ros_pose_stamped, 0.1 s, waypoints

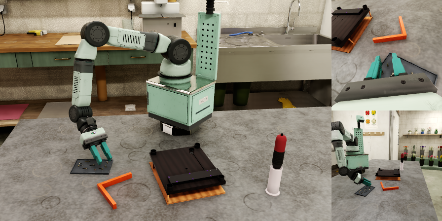R 472 -9 43, 18 80 -57, 97 -23 0, 32. Camera 1141 840 712, -71 -58 -40, -63 78 0
pose: {position: {x: 0.4716, y: -0.0090, z: 0.0426}, orientation: {x: -0.693, y: -0.550, z: -0.364, w: 0.290}}
gripper: {position: 0.0320}

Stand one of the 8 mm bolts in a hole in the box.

pose: {position: {x: 0.4700, y: -0.0097, z: 0.0381}, orientation: {x: -0.699, y: -0.543, z: -0.367, w: 0.286}}
gripper: {position: 0.0140}
